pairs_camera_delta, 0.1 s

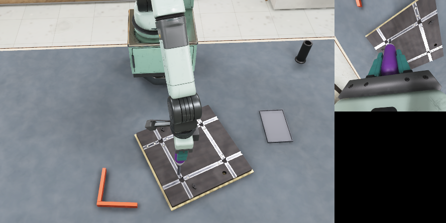R 42 120 1004, 0 58 82, -9 -81 58, 34. Camera 1071, 0 -58 -81

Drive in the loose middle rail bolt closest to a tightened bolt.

position x=+0 y=-2 z=-1 rotation rx=-0.4 ry=+0.0 rz=+0.0 grip=-10
